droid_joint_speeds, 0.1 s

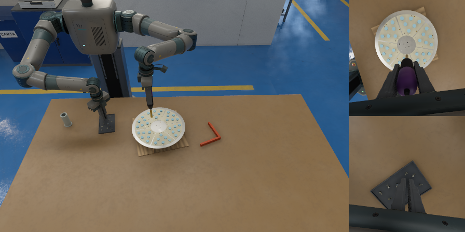R joints 81 8 -101 99 79 -80 39, 511 65 29, 0 0 -100, -81 59 0, 7. L joints 94 54 -80 98 93 -103 -46, 608 368 269, 1 0 -100, 100 0 1, 35. Torso joints 674. Base. Camera 1496 468 1109, -67 2 -74, 3 100 0

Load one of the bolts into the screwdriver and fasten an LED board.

[0.05, -0.08, -0.12, -0.05, 0.03, 0.12, -1.19, 0.93, -0.04, 0.01, -0.01, 0.02, -0.02, 0.04, 0.00, 1.00, 0.024, 0.000, 0.000, 0.00]
